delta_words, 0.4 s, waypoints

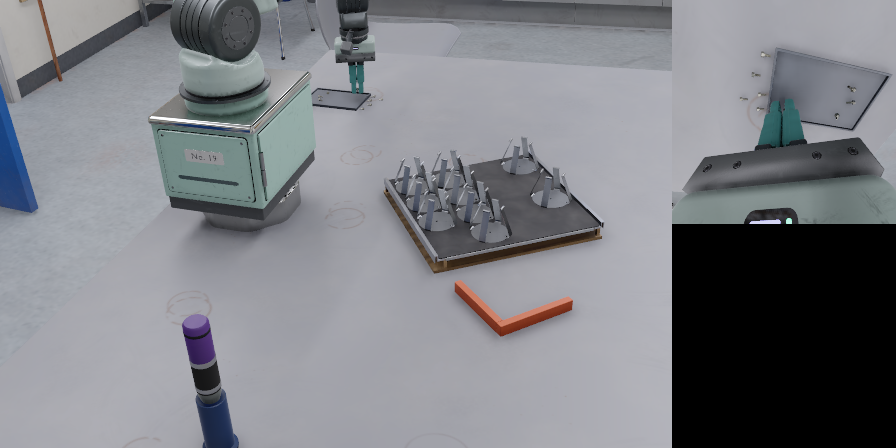R -4 780 1897, 0 100 0, -100 0 3, 6. Camera 812, -4 52 85, 100 7 0

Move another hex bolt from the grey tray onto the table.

R right 20 near 12 cw 30 close 6
